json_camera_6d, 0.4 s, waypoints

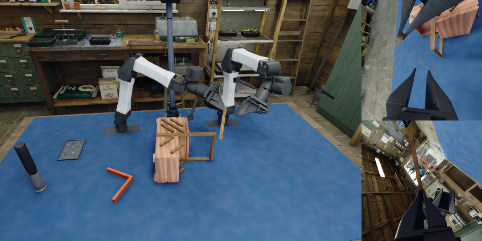R 172 -45 894, 80 39 -46, 27 44 86, 6. L 250 -31 943, -54 84 0, 6 3 100, 28. Camera 744, 2 -83 -55
{"right": {"position": [0.172, -0.045, 0.894], "rotation": [-0.538, 0.808, -0.241, 0.273, 0.438, 0.857], "gripper": 0.006}, "left": {"position": [0.250, -0.031, 0.943], "rotation": [-0.839, -0.540, 0.065, 0.055, 0.034, 0.998], "gripper": 0.028}}

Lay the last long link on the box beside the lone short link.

{"right": {"position": [0.182, -0.052, 0.875], "rotation": [-0.372, 0.926, 0.064, 0.630, 0.201, 0.750], "gripper": 0.000}, "left": {"position": [0.242, -0.012, 0.930], "rotation": [-0.823, -0.548, -0.147, -0.136, -0.061, 0.989], "gripper": 0.028}}
